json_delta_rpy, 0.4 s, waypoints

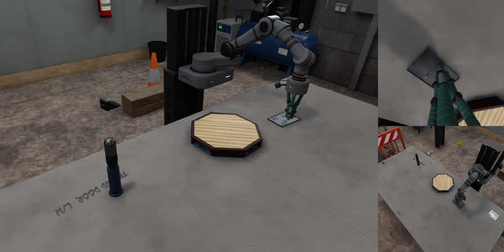R 589 98 32, 0 0 -100, 99 -13 0, 11. Base. Camera 1182 -1118 715, -63 58 -52, 66 75 4

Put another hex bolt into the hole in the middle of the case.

{"arm": {"position": {"x": -5.6, "y": -11.4, "z": -15.0}, "rotation": {"roll": 0.0, "pitch": 0.0, "yaw": -3.1}}}
